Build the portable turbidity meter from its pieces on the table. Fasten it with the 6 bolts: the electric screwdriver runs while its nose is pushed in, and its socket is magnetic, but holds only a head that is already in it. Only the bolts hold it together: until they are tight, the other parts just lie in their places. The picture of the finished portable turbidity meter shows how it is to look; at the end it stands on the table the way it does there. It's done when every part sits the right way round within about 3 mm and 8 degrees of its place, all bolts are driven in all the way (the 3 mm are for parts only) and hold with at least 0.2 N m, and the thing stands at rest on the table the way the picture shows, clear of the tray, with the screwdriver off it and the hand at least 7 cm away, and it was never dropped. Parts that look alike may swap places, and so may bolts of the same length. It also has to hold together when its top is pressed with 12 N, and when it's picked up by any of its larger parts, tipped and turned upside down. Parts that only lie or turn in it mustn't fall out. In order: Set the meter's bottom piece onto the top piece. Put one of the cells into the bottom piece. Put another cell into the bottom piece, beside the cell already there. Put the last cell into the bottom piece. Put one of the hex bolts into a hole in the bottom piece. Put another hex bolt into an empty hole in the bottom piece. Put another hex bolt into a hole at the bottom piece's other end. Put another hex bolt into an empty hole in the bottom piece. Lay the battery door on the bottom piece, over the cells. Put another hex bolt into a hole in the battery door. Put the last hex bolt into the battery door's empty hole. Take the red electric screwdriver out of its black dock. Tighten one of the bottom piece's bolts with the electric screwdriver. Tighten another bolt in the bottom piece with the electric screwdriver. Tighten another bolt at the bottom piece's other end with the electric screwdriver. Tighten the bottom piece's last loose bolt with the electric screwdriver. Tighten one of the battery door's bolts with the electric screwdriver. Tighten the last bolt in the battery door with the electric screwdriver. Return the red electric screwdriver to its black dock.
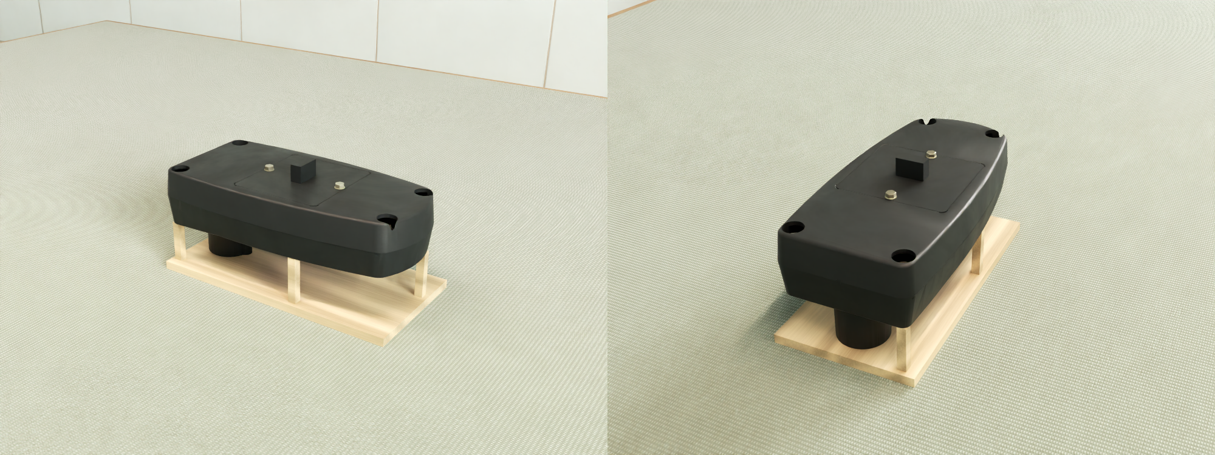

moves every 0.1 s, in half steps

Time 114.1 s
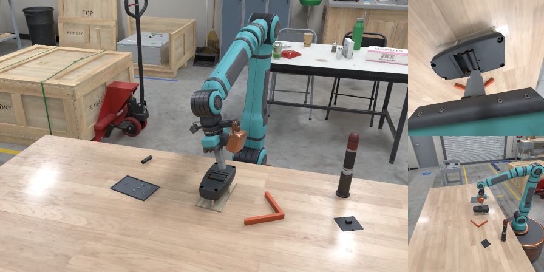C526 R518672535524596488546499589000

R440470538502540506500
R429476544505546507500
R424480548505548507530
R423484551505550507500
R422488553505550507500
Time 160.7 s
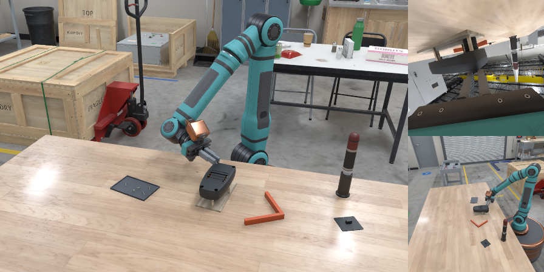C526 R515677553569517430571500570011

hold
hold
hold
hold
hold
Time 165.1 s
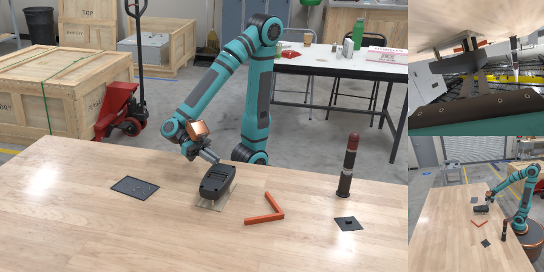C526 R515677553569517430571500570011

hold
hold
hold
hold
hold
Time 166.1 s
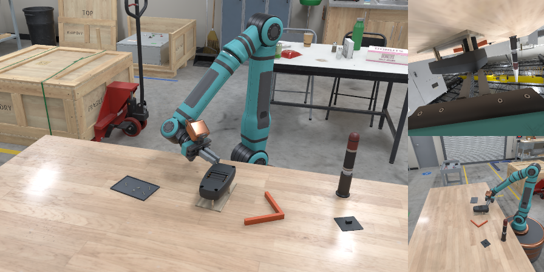C526 R515677553569517430571500570011

hold
hold
hold
hold
hold
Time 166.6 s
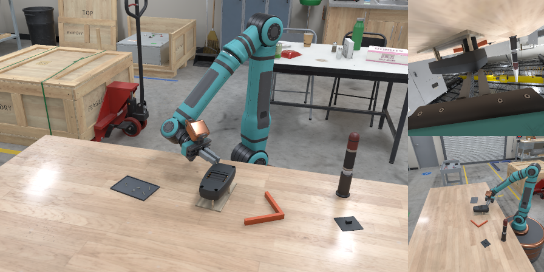C526 R515677553569517430571500570011

hold
hold
hold
hold
hold
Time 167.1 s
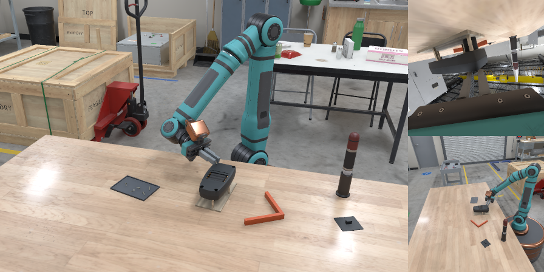C526 R515677553569517430571500570011

hold
hold
hold
hold
hold
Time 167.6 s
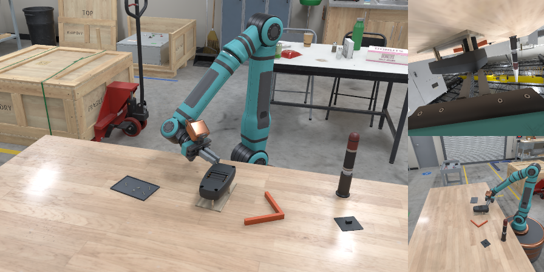C526 R515677553569517430571500570011

hold
hold
hold
hold
R500486500
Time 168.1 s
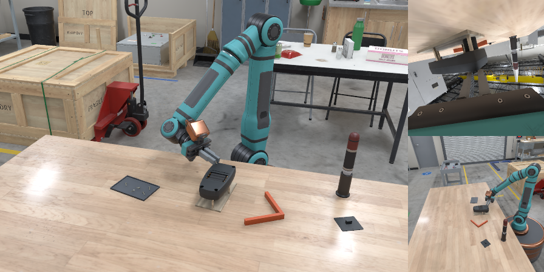C526 R515677553569517430571500570011

R496466500501498502500
R479456495504494505500
R453458490507486508500
R427472483511480513500
R406484478516476520500
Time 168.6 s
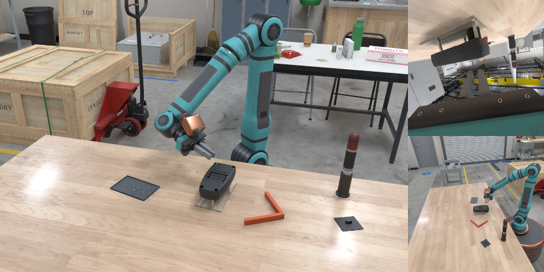C526 R509670552572522435567500574011

R399494476521476526500
R398500479525476531504
R402504480526478535500
R407508482525480538497
R412512482524482540500
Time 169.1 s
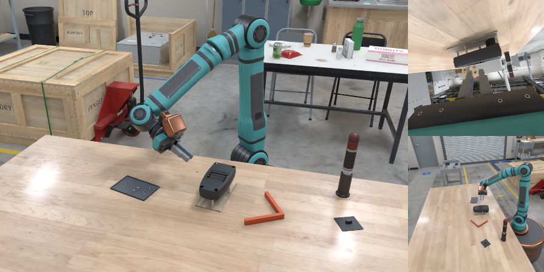C526 R489671547575546452554500584012

R416514483524482540500
R421516485524484540500
R424518486523484543500
R427518487521486543500
R429518488521486543500
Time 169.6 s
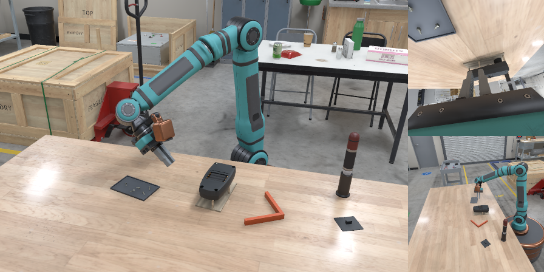C526 R473674544563571469544500590012

R434520489521486543500
R436520490520488546500
R441522491520488546500
R443522492518488547500
R446524493518488547500
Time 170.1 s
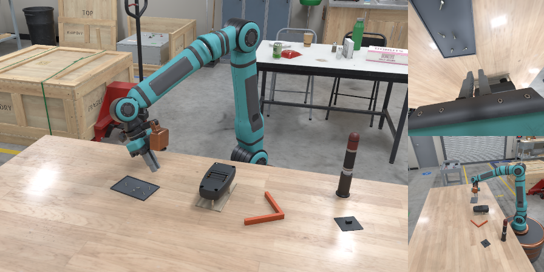C526 R460679542541590485536499593012

R446526493516490547500
R450528493515490546500
R455532494515492546500
R462536495514492542500
R469540497510494537500
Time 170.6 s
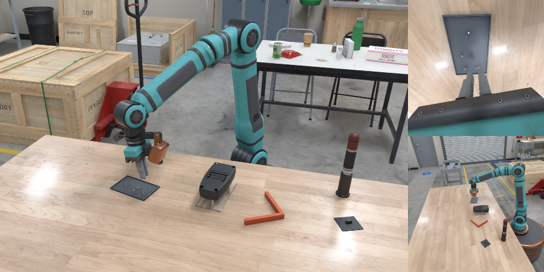C526 R450686540513599497530499595012

R480540499508496527500
R487538501505498518500
R496528501
hold
hold
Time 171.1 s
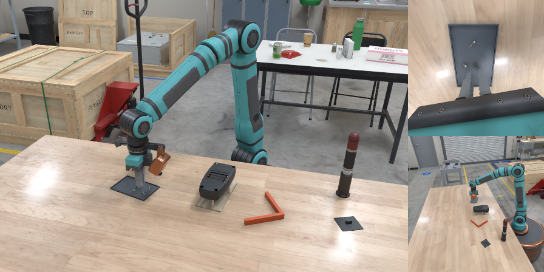C526 R447693540501600500528499596012

R503500501
hold
hold
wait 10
R503502501500502500500
R502512499499508503500
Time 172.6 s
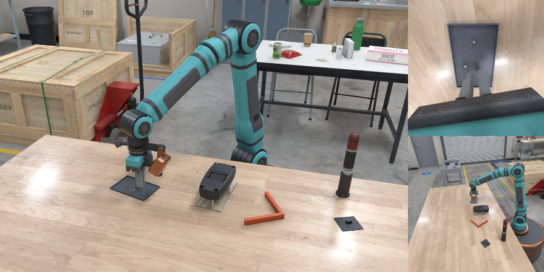C526 R448693540500600500529500596012

R502520499499512503500
R500522500
R500516500500508500500
R500510500
R502506499500504500500
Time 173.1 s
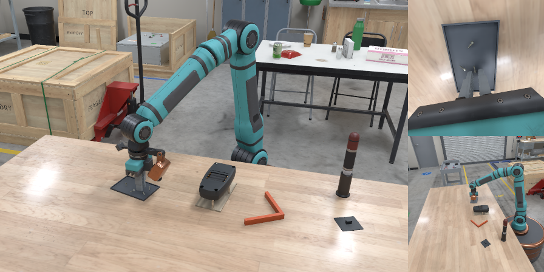C526 R447697540500600500534500594012

R503502501
hold
hold
R503498501500500500488
hold
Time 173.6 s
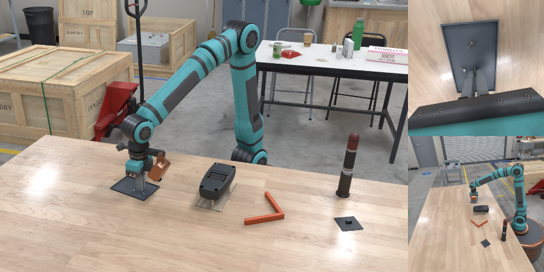C526 R447697540500600500535500594006

hold
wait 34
R503488501
R503466501500502500500
R507444502500506500500
R516430502500514500500
